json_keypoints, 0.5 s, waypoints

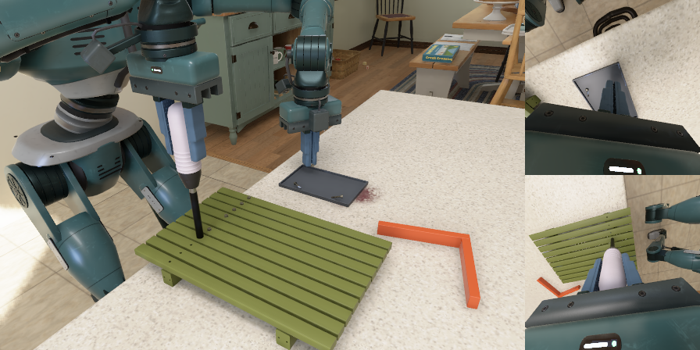R 424 -145 183, 1 0 -100, -100 0 -1, 33. L 443 162 37, 0 0 -100, 57 83 0, 2. Base. Camera 780 -465 394, -52 71 -48, 82 57 -4
{"right": {"points": [422.7, -145.8, 303.4, 450.6, -145.3, 183.6, 397.3, -145.5, 183.1]}, "left": {"points": [442.5, 162.7, 156.8, 448.7, 171.1, 36.7, 436.4, 153.2, 36.8]}, "base": [0.0, 0.0, 0.000]}

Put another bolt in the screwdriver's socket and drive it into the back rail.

{"right": {"points": [423.3, -146.1, 298.8, 434.0, -145.7, 178.9, 414.0, -145.7, 178.8]}, "left": {"points": [443.3, 162.8, 176.0, 448.6, 170.7, 56.0, 437.3, 154.2, 56.1]}}
